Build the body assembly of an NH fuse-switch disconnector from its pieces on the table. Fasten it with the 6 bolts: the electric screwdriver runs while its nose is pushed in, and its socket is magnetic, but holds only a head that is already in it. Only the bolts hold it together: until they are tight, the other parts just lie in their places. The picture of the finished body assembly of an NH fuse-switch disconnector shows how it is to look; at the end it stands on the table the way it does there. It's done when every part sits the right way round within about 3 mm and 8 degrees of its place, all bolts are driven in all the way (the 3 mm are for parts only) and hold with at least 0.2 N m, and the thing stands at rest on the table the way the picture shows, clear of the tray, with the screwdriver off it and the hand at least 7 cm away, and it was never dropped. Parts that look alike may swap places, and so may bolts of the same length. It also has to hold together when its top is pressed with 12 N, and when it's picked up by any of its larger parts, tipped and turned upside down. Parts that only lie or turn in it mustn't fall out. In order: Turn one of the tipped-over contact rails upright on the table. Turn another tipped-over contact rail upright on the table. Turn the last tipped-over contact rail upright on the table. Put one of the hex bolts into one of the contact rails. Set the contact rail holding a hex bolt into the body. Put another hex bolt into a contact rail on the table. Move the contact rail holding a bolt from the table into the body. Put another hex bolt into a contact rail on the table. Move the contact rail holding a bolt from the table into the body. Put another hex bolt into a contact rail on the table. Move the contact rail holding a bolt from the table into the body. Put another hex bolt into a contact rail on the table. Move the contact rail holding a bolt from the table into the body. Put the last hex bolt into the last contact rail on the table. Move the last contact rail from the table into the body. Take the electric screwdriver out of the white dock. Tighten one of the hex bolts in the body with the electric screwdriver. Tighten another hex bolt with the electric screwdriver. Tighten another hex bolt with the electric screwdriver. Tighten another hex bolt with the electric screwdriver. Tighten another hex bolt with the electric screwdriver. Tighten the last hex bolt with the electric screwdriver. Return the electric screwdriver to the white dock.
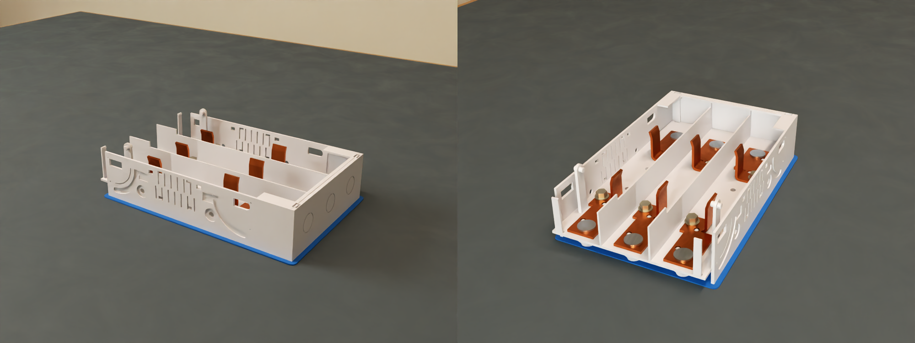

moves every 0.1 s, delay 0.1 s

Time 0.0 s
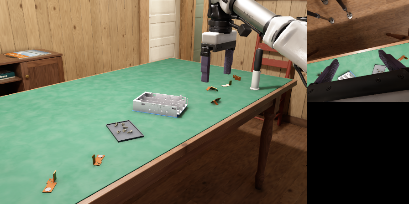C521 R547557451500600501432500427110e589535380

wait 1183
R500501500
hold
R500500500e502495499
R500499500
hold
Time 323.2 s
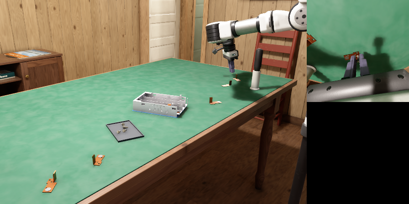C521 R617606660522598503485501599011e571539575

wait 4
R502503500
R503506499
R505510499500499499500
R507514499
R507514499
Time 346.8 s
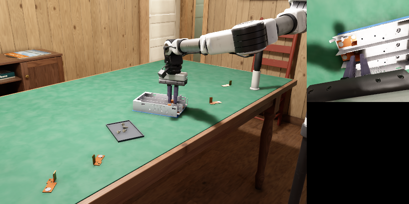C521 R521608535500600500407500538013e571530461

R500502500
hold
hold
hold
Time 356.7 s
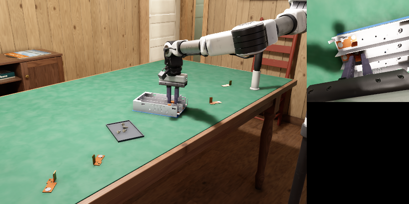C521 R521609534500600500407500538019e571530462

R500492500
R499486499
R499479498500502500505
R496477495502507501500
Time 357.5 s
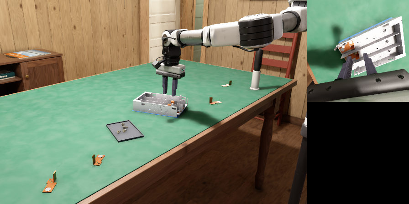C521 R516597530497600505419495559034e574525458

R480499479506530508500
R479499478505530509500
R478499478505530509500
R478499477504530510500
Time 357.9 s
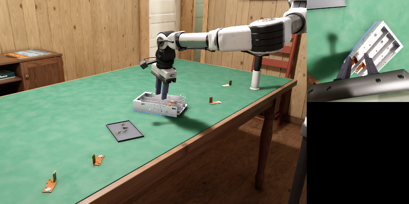C521 R507597521491598517454481586034e580527452

R478500477504530511500
R478500478504530512500
R478500479503530513500
R479499480502529514500
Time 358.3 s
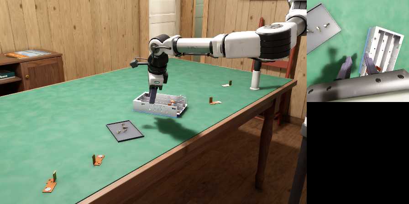C521 R497596511485595528499471596034e584531449

R479499480502528515500
R478501479502528516500
R477503479501528516500
R477508479500527517500
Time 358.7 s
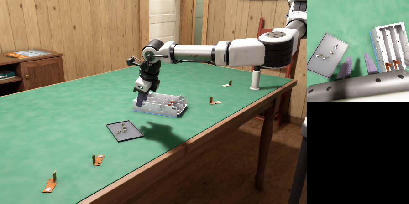C521 R488597502479590539545474585034e586536449

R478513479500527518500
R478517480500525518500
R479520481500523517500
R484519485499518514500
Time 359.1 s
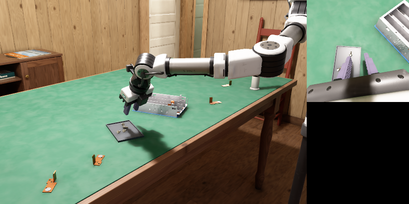C521 R478602493473583549578489561034e584544453

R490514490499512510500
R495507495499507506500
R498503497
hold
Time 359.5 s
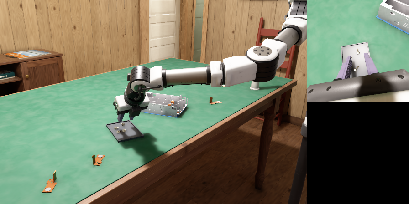C521 R474608489471580553588500548034e581548458

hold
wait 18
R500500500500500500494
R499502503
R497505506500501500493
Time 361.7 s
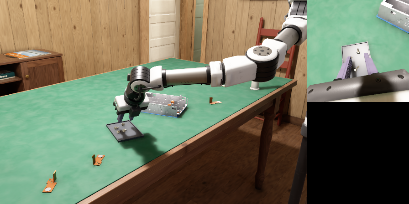C521 R474608489471580552588501548034e580549458

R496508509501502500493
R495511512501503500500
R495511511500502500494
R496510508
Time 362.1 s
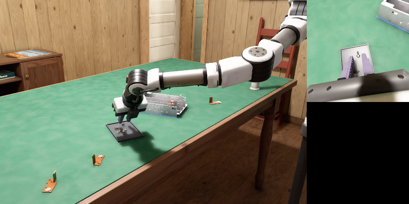C521 R473611492473580554589500545022e578550461

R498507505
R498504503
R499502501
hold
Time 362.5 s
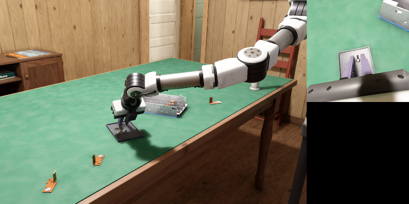C521 R471614495473580554589500545016e576551464

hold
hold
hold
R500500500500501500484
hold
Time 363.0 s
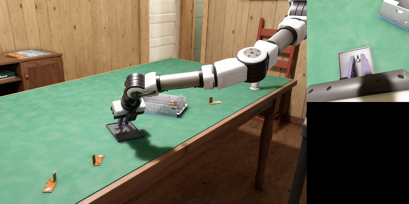C521 R471614495473580554589500545016e576551464

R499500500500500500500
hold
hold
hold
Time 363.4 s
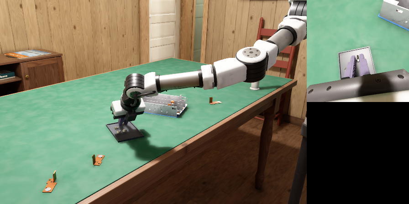C521 R471614495473580554590500544011e576551465

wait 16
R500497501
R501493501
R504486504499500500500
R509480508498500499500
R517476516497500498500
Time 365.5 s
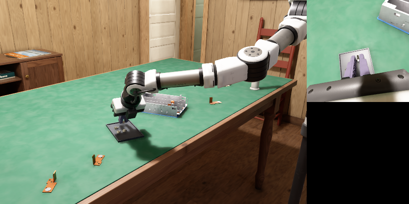C521 R472611496473580553590501544011e577550463

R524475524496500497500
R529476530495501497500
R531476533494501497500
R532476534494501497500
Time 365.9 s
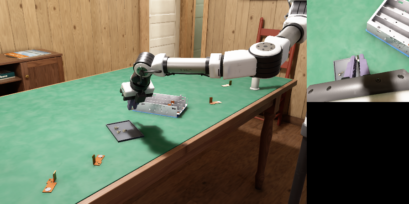C521 R481601505475584548590501544011e583544454

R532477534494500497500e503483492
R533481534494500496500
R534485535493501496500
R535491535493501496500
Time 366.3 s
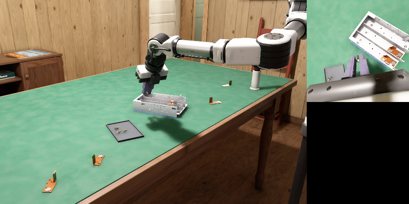C521 R497590522480590539590501544011e584534450

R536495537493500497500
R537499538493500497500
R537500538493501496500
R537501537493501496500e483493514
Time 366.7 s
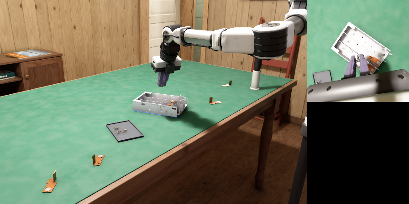C521 R511589536484594530590502544011e581530451

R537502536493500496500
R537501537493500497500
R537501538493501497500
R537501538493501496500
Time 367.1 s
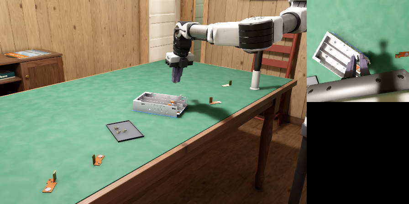C521 R527589552489597520590502543011e573526459

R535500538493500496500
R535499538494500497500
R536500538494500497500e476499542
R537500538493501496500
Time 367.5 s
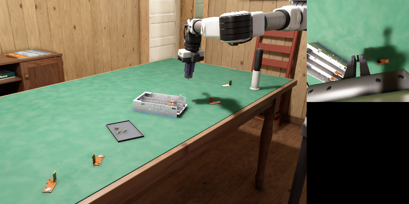C521 R543589568494599510590502543011e561523474

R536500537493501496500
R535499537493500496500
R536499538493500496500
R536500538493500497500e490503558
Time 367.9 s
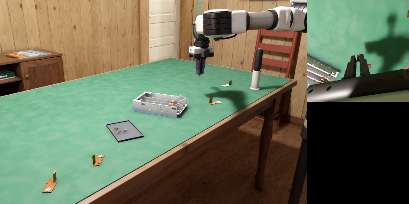C521 R558589585499600499591501542011e552522495

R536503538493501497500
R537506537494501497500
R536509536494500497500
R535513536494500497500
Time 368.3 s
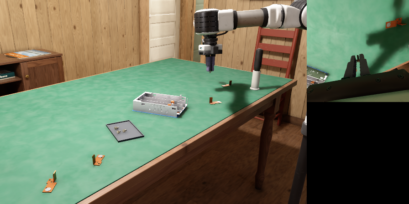C521 R574590601504599488591501541011e549523520

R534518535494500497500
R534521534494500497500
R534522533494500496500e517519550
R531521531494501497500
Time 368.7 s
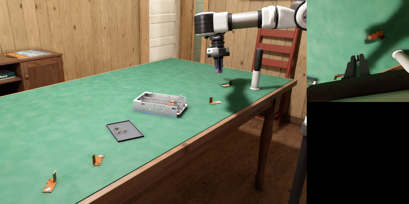C521 R589597616508597479591501541011e554528544

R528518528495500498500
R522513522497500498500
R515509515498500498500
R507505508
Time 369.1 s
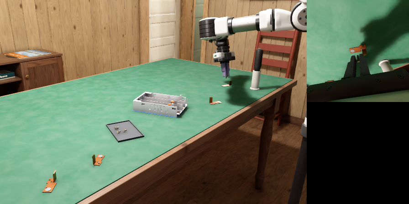C521 R601605628512595471591501541011e562534562

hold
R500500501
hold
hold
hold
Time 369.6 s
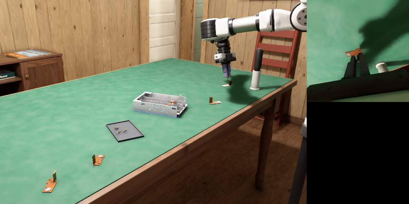C521 R603606630513594470591500541011e563535565

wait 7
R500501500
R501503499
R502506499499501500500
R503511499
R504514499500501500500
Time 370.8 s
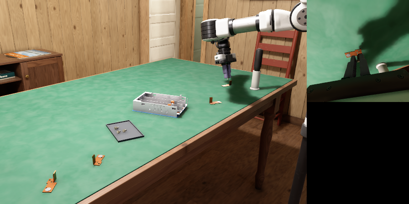C521 R604608630513594469592501540011e564536565

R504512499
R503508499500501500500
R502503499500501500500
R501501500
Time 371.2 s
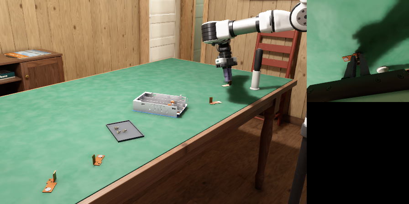C521 R605613630512594469592501539011e565538566

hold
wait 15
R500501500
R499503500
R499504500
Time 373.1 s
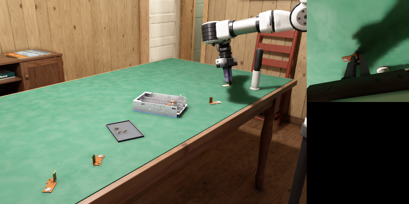C521 R605613630512594469592500539011e565538566

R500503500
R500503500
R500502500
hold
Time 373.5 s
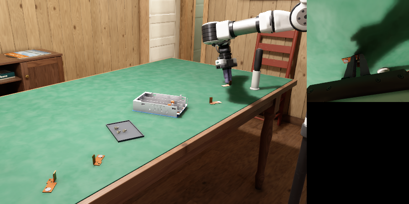C521 R605614630513594469592500538011e565539566

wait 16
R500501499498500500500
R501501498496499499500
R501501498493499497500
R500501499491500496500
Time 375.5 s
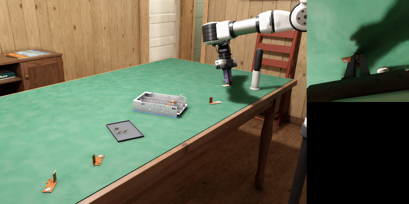C521 R605614629514593465592501539011e566539567

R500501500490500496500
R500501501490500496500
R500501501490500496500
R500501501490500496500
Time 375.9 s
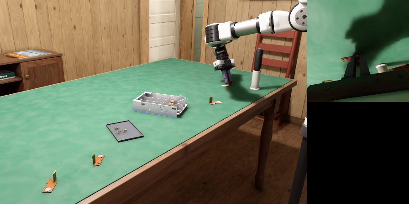C521 R605615629520585452592501539011e570541572

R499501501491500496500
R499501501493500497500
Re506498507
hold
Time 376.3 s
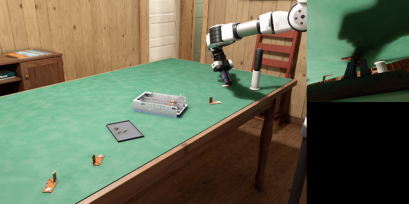C521 R605615629524577441592501539011e576543578

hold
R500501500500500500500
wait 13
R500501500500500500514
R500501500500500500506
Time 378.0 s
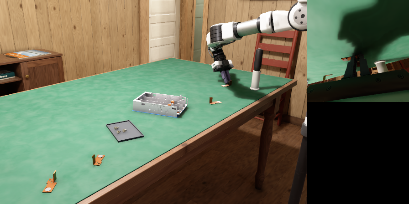C521 R605615630524577441592501539011e577542579

hold
hold
R500499500501500500503
R501497500e498494500
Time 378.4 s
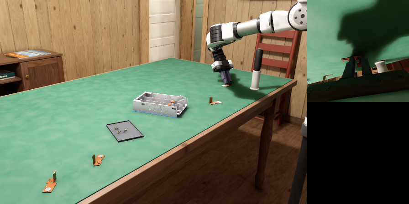C521 R605615630524577441592501539017e576542579

R501495500503500501506
R501495499508501503500
R500497498514501505500
R500497497518501507500
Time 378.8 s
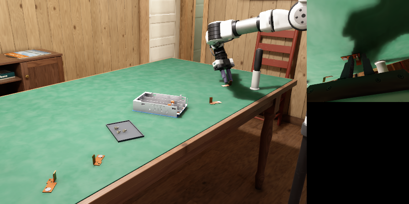C521 R606613629521583448592500538023e574539577

R500498496520501508500
R501498497521502508500
R502497497520502507505
R501496497520501507500
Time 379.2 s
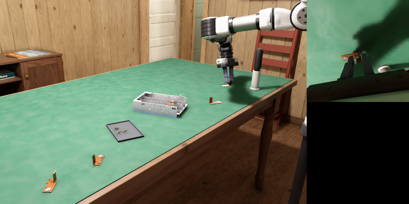C521 R606612628510596475593500536023e563534565

R501497497518501507500
R501500498514501505500
R501502499508501503505
R501504499503500501497
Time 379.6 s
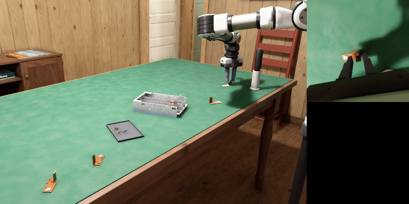C521 R606612627501600498594500535028e558531555

hold
R500502500500500500500
hold
hold
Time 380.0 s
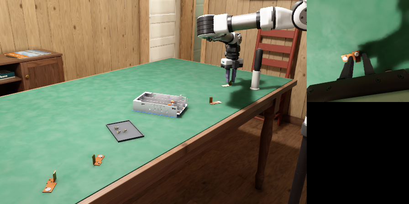C521 R606613627500600500594500535025e557531554

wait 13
R500500500500500500493
hold
hold
R500500500500500500504
R500500500500500500493
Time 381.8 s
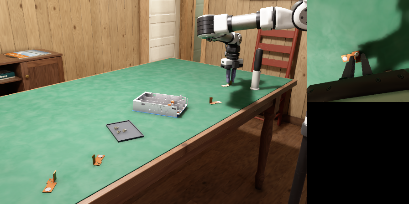C521 R606613627500600500594500535018e557531554

hold
hold
R500500500500500500504
R500500500500500500504
R500500500500500500504
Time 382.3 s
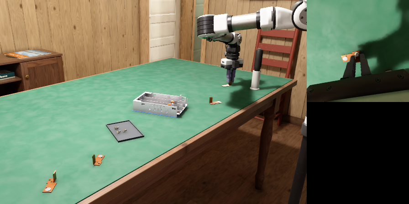C521 R606613627500600500594500535013e557531554

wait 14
R500498500
R499496500
R499493500
R500490500
R499485499500499500500
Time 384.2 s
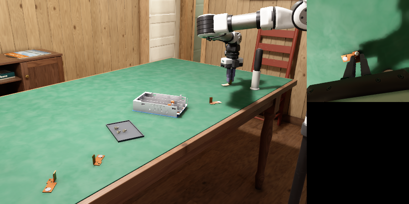C521 R606611627500600500594500535013e557530554

R496480495500496500500
R490475488500491500500
R482473481500485500500
R475472474499479500500
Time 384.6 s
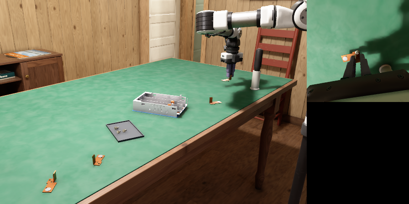C521 R604603624500600500591500541013e555526550

R471475469499475500500
R468480466500473500500
R466486465500472500500
R465491464499471500500
